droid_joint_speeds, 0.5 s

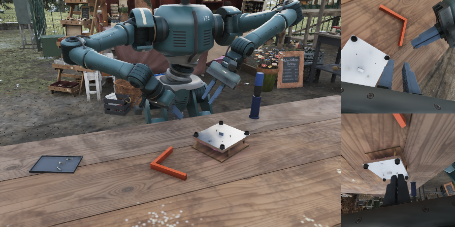R joints 75 63 -86 103 -62 61 99, 432 -184 148, -5 65 -76, -95 -27 -17, 2. L joints 106 18 -114 98 -61 37 19, 440 -77 201, 0 -57 -82, -70 -58 41, 18. Torso joints 375. Base. Camera 1269 -522 557, -86 31 -41, 34 94 0

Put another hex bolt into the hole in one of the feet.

[0.04, -0.17, -0.10, 0.05, 0.08, -0.34, 0.61, 1.00, 0.01, -0.01, -0.02, 0.00, 0.01, -0.02, -0.01, 0.86, 0.005, 0.000, 0.000, 0.000]
